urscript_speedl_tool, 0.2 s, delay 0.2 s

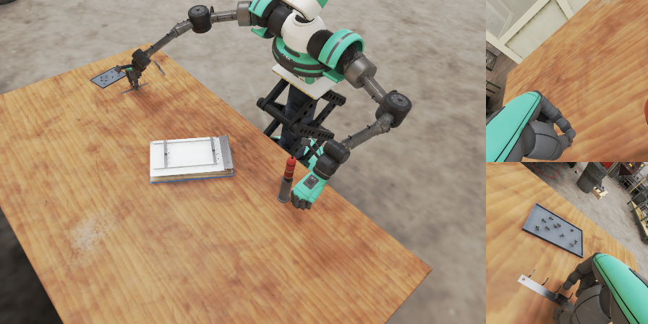R -447 1098 1462, 0 100 0, -60 0 80, 17, tips 15 25 124, 15 69 126, 6 43 74, -10 40 66, -21 39 59. L 237 992 728, 0 100 0, 75 1 66, 0, tips 11 -46 122, 18 -50 124, 6 -45 63, -10 -43 56, -21 -42 51. Base. Camera 1115, 4 74 67, 100 -6 0

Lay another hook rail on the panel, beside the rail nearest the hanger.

speedl(in_tool([-0.004, 0.001, 0.004, 0.00, 0.00, 0.00]), a=5) # right
rq_move(210) # right
set_thumb([0.000, 0.000, 0.000]) # right
set_index([0.000, 0.000, 0.000]) # right
set_middle([0.000, 0.000, 0.000]) # right
set_ring([0.000, 0.000, 0.000]) # right
set_little([0.000, 0.000, 0.000]) # right
speedl(in_tool([0.000, 0.000, 0.000, 0.00, 0.00, 0.00]), a=5) # left
rq_move(255) # left
set_thumb([0.000, 0.000, 0.000]) # left
set_index([0.000, 0.000, 0.000]) # left
set_middle([0.000, 0.000, 0.000]) # left
set_ring([0.000, 0.000, 0.000]) # left
set_little([0.000, 0.000, 0.000]) # left
set_base([0.000, 0.000, 0.00])
